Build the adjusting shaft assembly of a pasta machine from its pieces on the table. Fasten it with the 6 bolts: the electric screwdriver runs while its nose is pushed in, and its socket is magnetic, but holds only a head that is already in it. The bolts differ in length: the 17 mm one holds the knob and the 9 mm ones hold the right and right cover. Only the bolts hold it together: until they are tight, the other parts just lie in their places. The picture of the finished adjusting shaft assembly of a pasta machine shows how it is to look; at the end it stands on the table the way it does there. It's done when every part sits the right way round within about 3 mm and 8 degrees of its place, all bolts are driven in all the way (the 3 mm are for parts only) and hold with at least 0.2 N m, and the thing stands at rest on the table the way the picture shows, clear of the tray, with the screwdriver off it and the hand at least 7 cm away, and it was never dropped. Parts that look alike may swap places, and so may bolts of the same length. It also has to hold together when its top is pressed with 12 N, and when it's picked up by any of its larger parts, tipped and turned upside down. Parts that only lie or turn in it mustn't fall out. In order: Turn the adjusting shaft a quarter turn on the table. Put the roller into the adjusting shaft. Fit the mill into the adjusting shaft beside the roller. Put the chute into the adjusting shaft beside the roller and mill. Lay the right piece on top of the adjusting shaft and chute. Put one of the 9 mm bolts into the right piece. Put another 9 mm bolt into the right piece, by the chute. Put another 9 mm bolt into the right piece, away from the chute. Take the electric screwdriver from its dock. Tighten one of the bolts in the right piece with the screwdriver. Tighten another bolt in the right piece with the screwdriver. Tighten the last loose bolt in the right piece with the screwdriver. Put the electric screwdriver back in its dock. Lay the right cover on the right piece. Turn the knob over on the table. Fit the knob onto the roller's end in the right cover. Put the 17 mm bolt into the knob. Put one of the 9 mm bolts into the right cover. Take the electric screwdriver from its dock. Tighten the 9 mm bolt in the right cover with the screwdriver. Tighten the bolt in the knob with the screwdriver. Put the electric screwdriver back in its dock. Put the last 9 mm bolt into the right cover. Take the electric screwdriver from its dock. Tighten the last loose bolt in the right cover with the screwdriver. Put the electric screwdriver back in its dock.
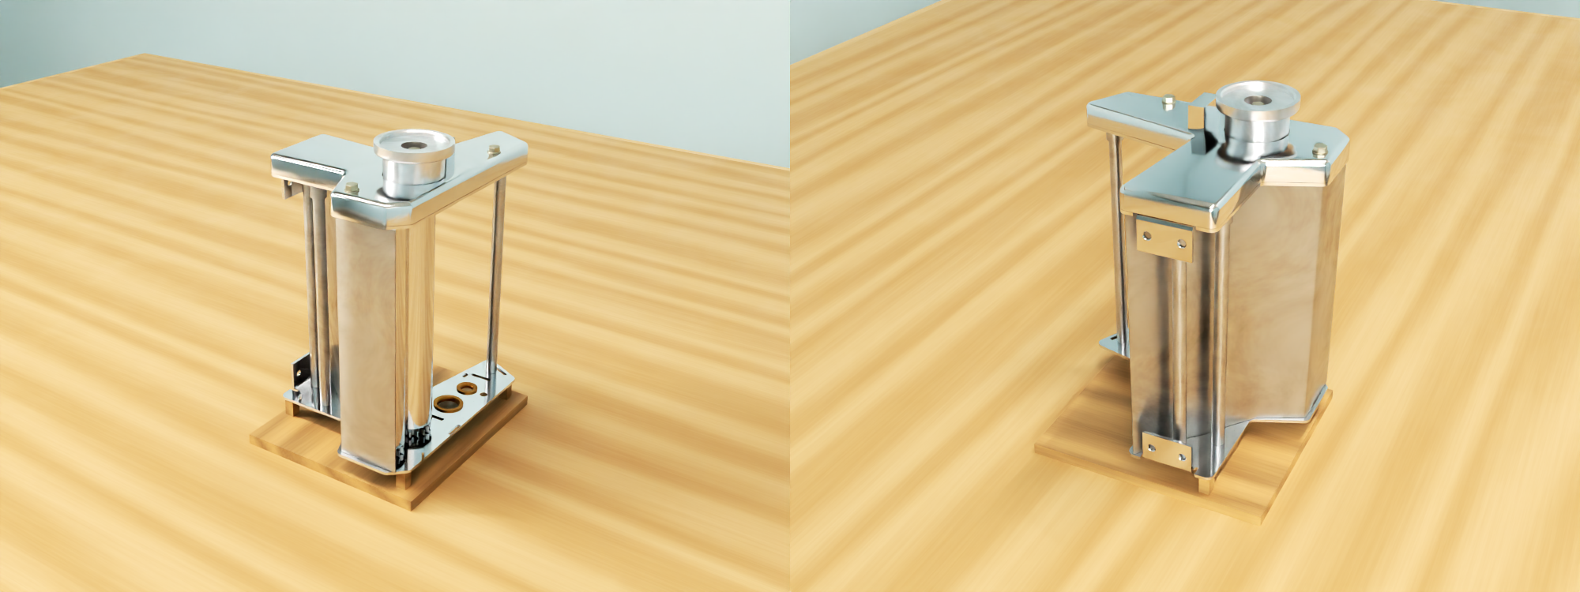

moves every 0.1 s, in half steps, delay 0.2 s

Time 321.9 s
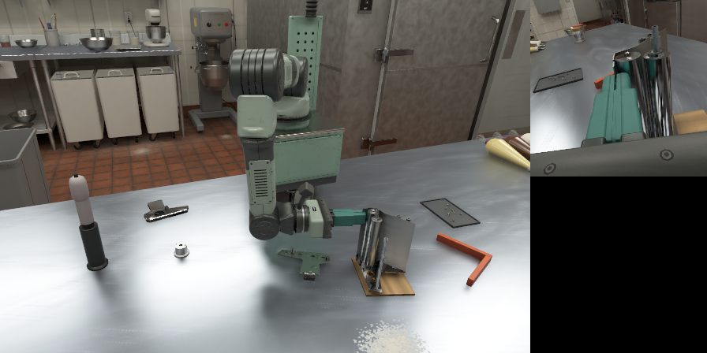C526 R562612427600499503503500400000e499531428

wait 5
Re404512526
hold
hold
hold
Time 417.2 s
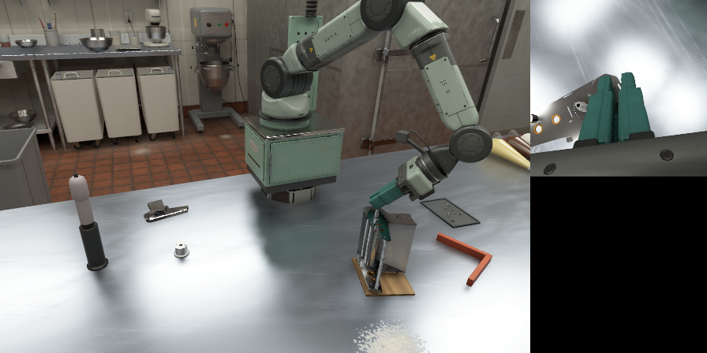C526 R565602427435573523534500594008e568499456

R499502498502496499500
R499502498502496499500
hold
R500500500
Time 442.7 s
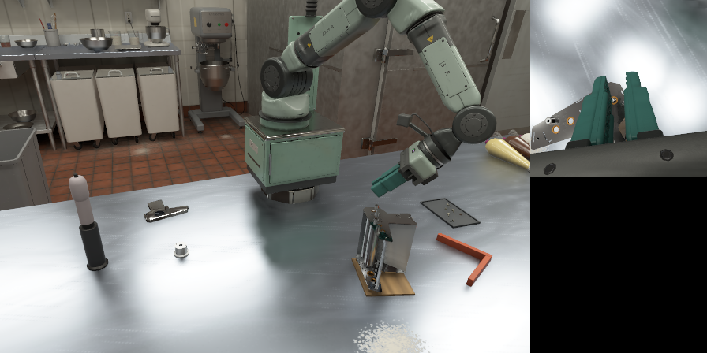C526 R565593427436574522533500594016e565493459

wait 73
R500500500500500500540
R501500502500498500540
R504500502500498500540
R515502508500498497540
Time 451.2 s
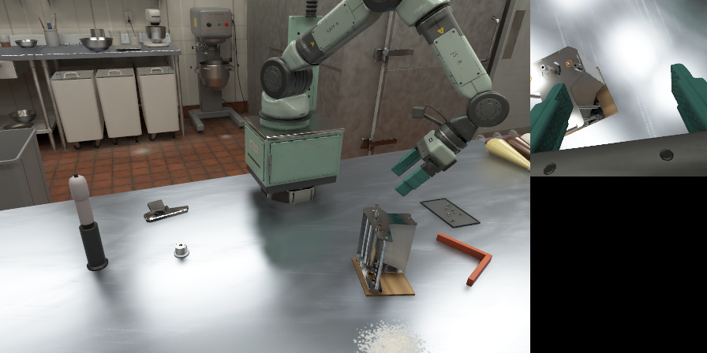C526 R583593438442580513522500598094e570490467

R568536550501488486500
R567538551498486486500
R569542554498486486500
R568544552501488486500
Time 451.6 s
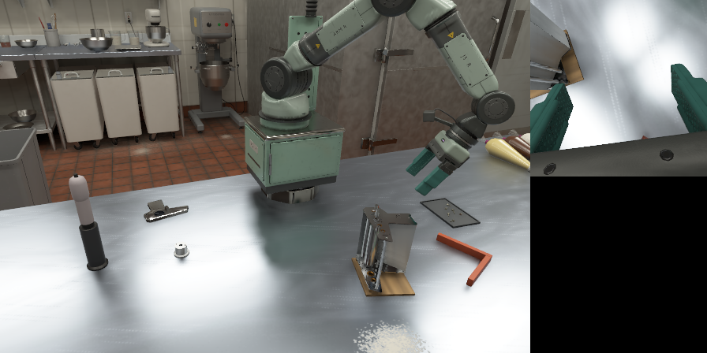C526 R598600448449586508513498599094e576492471

R568542552501488486500
R568542552500488484500
R564540551500488484500
R564542553500488484500
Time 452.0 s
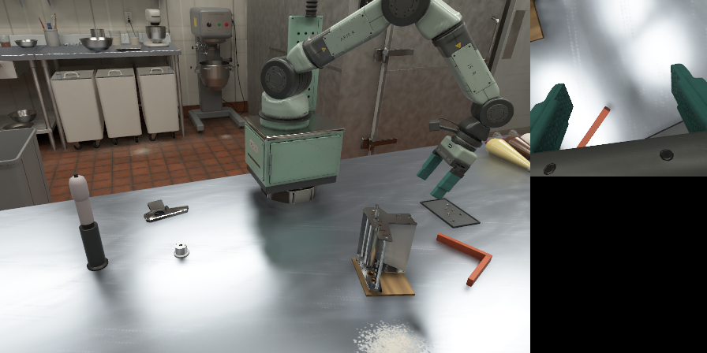C526 R613609460458591503503498600094e583497475

R567542554499488483500
R565542555499488483500
R560540552500488484500
R549532545500490487500
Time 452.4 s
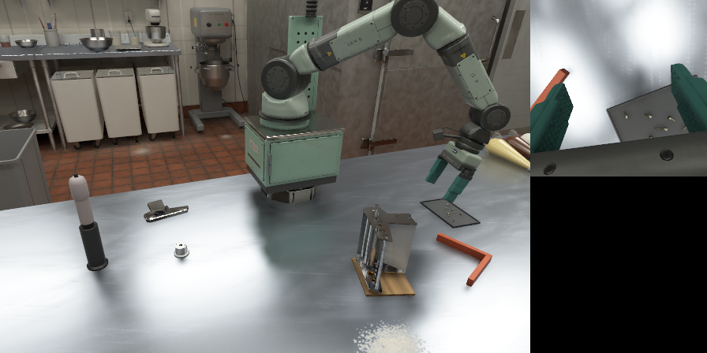C526 R628618471468595500494498600094e590503481

R537526537499494490500
R522514523499496493500
R510508512
R505504506
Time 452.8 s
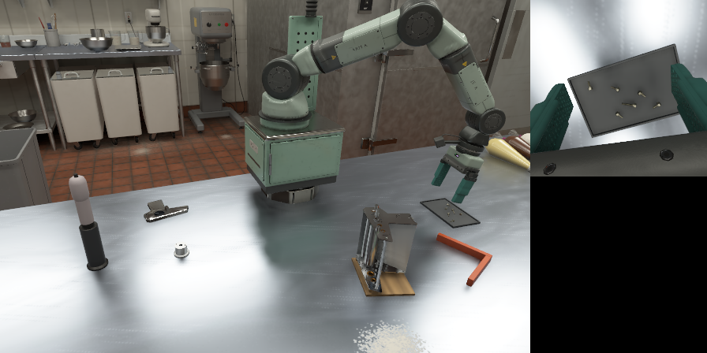C526 R638625481477597497487500599094e596508486

hold
hold
hold
hold
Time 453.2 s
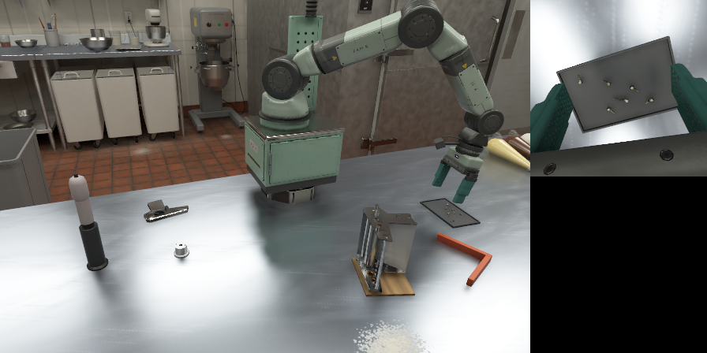C526 R640627483479598497485500599094e596509487

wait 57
R500500500502500499460
R501500502502500499460
R501500502500502500460
R502502506499508498460
R504506507497516497460
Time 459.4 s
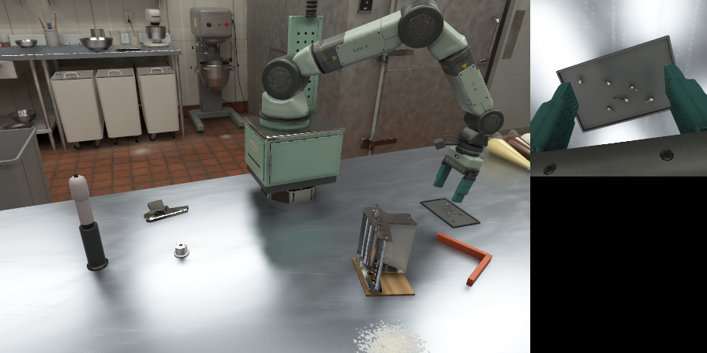C526 R640626483479598497486500599075e596509487

R508508512498524494470
R510510515498528494500
R511512517498532491500
R511514517498534491500
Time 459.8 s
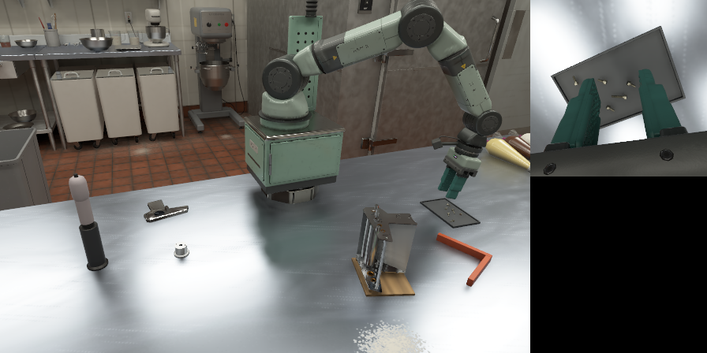C526 R641628485482598498499501600031e597509488

R510512515496534493500
R510510515496534493500
R511510517498536491500
R509512516498536491500
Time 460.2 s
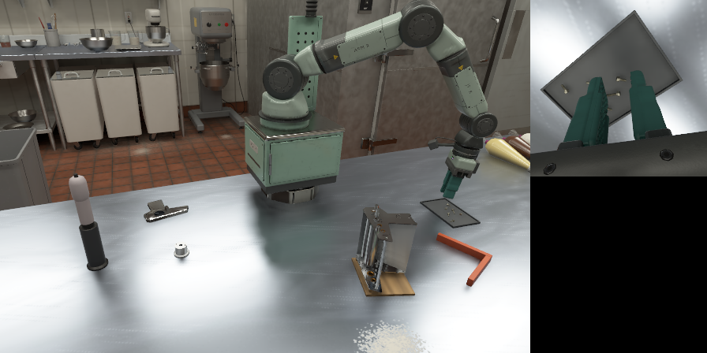C526 R643631489487599500525503597024e598510491

R507514518498536491500
R509512516498534491500
R510510515498532491500
R508510512498530494500
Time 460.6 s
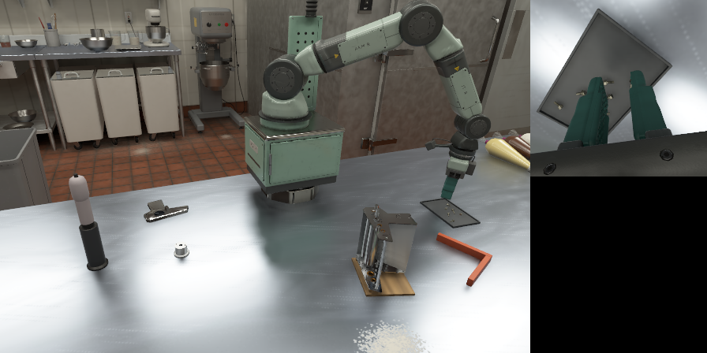C526 R645633492494600501550502587024e599510495

R506508510499526496500
R506506508499518496500
R504504505499510496500
R501502502
